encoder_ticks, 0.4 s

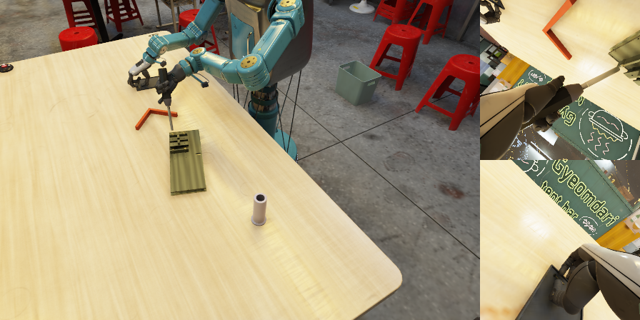R joints 34 21 -30 94 4 -68 39, 593 -205 2, 12 -1 -99, 99 -11 12, 3, tips 17 34 107, 18 61 108, 6 43 74. L joints 80 35 -95 113 -9 -86 -10, 607 190 195, 74 68 0, -63 68 38, 0, tips 67 -95 78, 21 -31 73, 5 -29 63. Torso joints 254. Base. Camera 839 1181 833, -36 -61 -71, -87 50 1
2432,2288,1703,3115,2093,1270,2488,3,17,34,107,18,61,108,6,43,74,2962,2447,962,3331,1949,1069,1933,0,67,-95,78,21,-31,73,5,-29,63,254,0,0,2048

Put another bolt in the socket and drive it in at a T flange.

2432,2288,1703,3116,2092,1271,2489,3,18,33,107,19,60,108,6,43,74,2968,2444,970,3339,1962,1061,1925,0,65,-96,80,21,-31,65,5,-35,57,254,0,0,2048
